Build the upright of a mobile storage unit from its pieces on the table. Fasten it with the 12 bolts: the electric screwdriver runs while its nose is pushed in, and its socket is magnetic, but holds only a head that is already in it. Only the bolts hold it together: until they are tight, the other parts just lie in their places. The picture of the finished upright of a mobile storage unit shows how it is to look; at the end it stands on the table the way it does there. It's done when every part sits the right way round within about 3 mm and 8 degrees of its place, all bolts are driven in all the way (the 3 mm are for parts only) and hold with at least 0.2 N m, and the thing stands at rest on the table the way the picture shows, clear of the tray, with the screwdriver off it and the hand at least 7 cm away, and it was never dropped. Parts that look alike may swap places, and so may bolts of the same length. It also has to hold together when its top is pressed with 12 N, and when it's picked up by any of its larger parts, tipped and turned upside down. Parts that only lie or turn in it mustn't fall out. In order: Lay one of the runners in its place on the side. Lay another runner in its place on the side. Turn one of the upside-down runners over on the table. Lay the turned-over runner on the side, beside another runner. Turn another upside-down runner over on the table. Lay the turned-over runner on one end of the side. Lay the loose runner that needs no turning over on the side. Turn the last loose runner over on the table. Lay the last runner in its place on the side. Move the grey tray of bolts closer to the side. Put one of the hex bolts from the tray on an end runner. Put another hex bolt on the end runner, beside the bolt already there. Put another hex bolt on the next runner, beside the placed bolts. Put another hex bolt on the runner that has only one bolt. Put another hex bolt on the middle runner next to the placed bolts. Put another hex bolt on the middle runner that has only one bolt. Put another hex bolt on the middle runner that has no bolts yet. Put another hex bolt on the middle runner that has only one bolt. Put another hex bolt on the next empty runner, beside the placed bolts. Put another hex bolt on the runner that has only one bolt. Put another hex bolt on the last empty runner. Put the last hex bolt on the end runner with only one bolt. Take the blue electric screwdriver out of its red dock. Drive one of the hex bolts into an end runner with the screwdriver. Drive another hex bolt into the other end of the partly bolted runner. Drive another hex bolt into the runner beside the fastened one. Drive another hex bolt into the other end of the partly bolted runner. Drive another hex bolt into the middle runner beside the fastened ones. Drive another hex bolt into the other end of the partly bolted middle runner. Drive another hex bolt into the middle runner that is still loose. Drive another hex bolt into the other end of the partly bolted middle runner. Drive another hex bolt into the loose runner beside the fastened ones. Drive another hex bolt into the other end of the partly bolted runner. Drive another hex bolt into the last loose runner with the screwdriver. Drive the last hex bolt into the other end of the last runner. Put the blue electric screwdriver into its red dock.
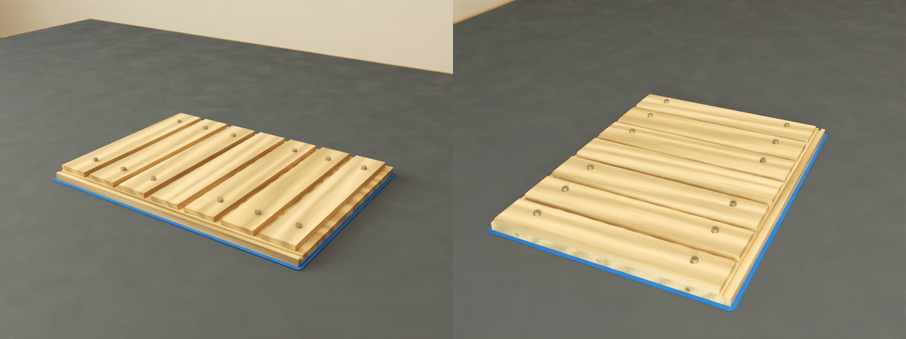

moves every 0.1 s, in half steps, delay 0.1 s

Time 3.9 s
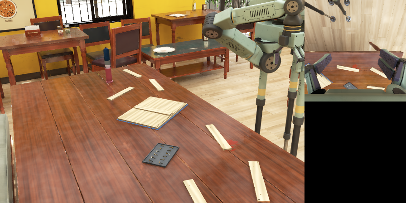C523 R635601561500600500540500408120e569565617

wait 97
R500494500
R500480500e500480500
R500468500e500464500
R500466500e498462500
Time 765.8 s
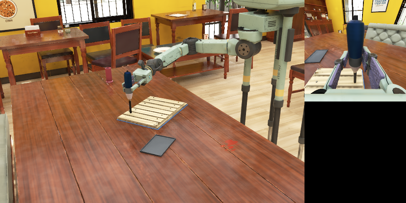C523 R467633611448519417415499553037e555615733

R502486498
R502476489503494497500
R505464476509488494500
R511470459517478492500
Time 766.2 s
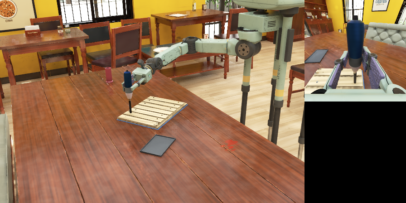C523 R467629610451522416413499550037e554616731

R517482439524470490500
R526496424530464489500
R535500418537460490500
R544506414539456493500
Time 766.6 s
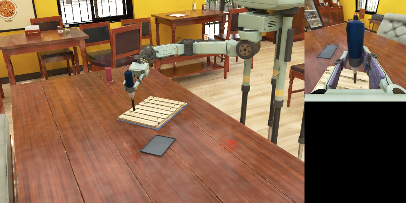C523 R471627596474543413404498528037e545611714

R552512414540456495500
R558516419538460497500
R565516424537460502500
R570518427538460506500
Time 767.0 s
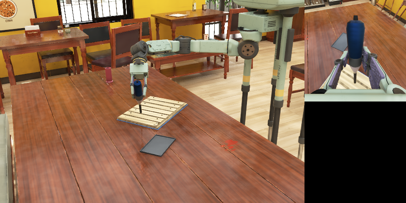C523 R483630578503568427400498494037e539601688

R571522433539460508500
R575526440535460510500
R580528445534460513500
R585530450535460517500
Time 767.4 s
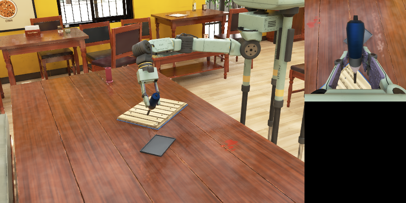C523 R499636563517586452407498464037e541595664

R587532458535460521500
R587538466534458523500
R583540475530458524500
R577546485528460524500
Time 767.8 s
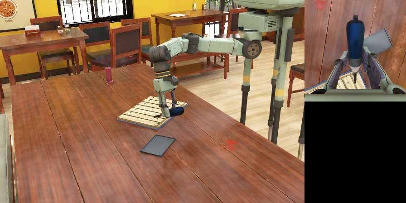C523 R518644554513597481423498436037e546591648

R567552495526462525500
R554554502522468524500
R535546509515476519500
R519532510509484512500
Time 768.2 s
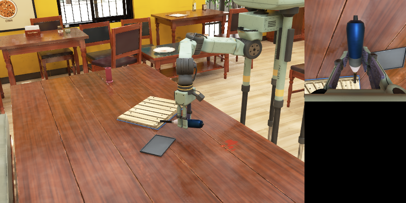C523 R532656553496600501443499418037e549590642

R508518506505492505500
R502506502
R502500500
R502496500500500500500
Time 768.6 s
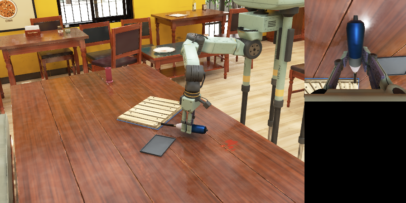C523 R533660554492600504448499415037e549591641

hold
hold
R500498500
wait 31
R499496504
R500498508
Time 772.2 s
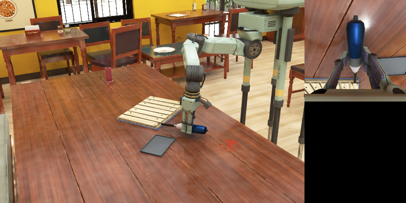C523 R533660555492600504448499414037e549591642

R499500513
R497502515
R495502515
R493500514
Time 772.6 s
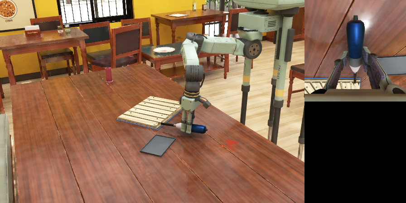C523 R533661557492600504448499414037e547591645

R492498510
R491498506
R493498504
R493498506
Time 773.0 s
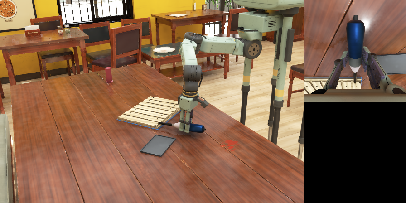C523 R531662559492600504448499414037e547591646

hold
hold
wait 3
R498496500
R496498499
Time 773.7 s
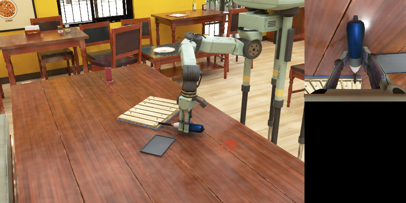C523 R531662560492600504448499414037e547591646

hold
R498500502
R499500506
R498500502
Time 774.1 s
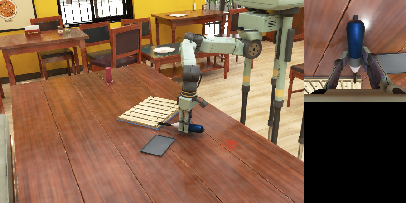C523 R530662559492600504448500414037e547591646

R496498499
R496500501
R503500503
R500500502
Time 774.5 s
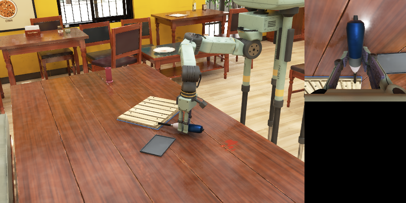C523 R530662560492600505448499414037e546591646

R498498500500500500500
R496500501
R495500503
R493500506
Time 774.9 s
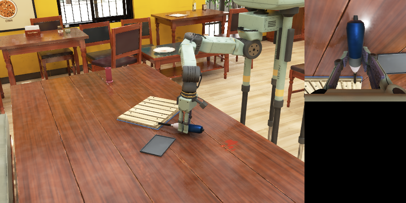C523 R530663560491599505448500415037e547591646

R491500506
hold
R493500504
hold
